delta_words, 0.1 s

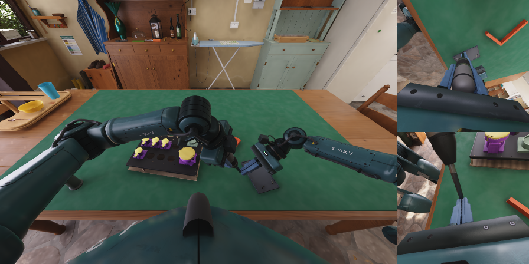R 175 463 261, -71 68 -19, -26 1 97, 1. L 95 339 237, 48 86 13, 31 -31 90, 35. Base. Head 0 44. Camera 538, 0 70 72, 100 0 0

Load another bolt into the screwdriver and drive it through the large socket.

R right 0 tipaway 0 close 1 L up 1 tipaway 0 close 10 B500500500
